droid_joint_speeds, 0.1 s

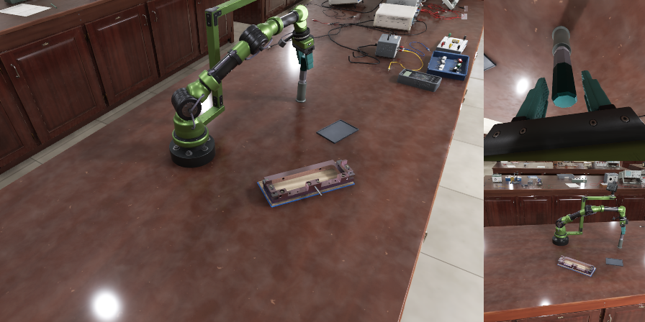R joints -55 53 46 52 -69 88 7, 183 580 940, 14 22 -97, -85 52 0, 54. Camera 727 -774 1572, -42 65 -63, 85 53 -2

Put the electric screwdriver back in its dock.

[-0.15, -0.06, -0.11, -0.41, -0.03, 0.42, -0.37, 0.43]
